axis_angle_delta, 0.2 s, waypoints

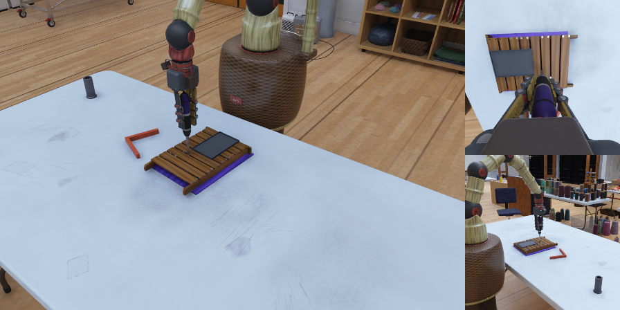R 607 96 173, 3 2 -100, 100 -7 3, 29. Base. Camera 1415 891 828, -65 -49 -58, -60 80 0

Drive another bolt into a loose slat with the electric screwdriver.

position: -0.3 0.0 -0.8; rotation: 0.29 0.85 -0.44 0.3; gripper: 0.0
base: 0.0 -0.1 0.0
